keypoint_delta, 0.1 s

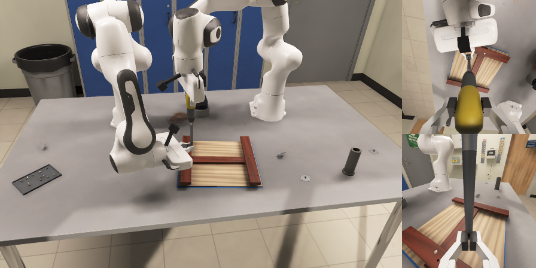R -29 678 943, 88 7 47, 47 -1 -88, 1. L -26 482 946, 4 100 1, -33 0 95, 34. Camera 1576, 1 55 84, 100 -2 0

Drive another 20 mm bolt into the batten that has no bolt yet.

R500499500501501496497501504 L499500500513500468491500532
